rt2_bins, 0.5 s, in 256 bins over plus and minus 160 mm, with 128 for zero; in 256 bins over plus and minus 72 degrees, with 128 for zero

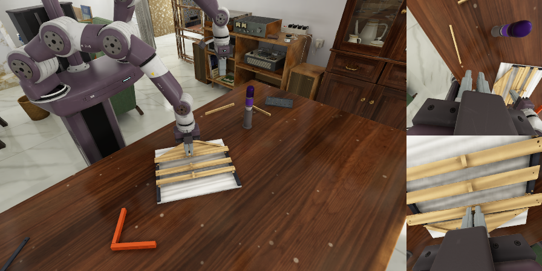R 477 32 818, -1 0 -100, -73 -68 1, 7. L 447 370 1025, 2 0 -100, 65 -76 1, 15. Base. Camera 903 -468 1423, -45 64 -63, 84 54 -5

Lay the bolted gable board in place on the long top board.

0 128 128 124 128 128 128 255 128 128 128 128 128 128 215 128 128 128
